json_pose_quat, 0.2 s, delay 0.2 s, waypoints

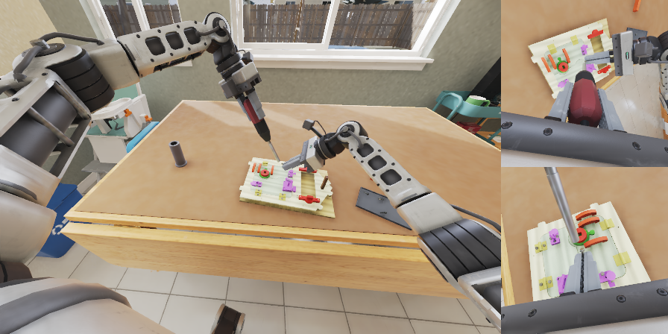R 562 55 82, -1 71 -71, 100 1 0, 2. L 556 168 248, 1 -50 -87, -42 -79 45, 34. Base. Head 20 42. Camera 119 28 459, 70 25 -67, 34 -94 0
{"right": {"position": [0.562, 0.055, 0.082], "rotation": [0.274, -0.652, -0.654, -0.269], "gripper": 0.002}, "left": {"position": [0.556, 0.168, 0.248], "rotation": [0.249, 0.944, -0.206, 0.061], "gripper": 0.034}, "base": [0.000, 0.000, 0.000], "head": [0.342, 0.732]}

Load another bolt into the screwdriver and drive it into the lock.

{"right": {"position": [0.561, 0.056, 0.078], "rotation": [0.272, -0.653, -0.653, -0.270], "gripper": 0.000}, "left": {"position": [0.556, 0.167, 0.247], "rotation": [0.243, 0.946, -0.206, 0.059], "gripper": 0.000}}
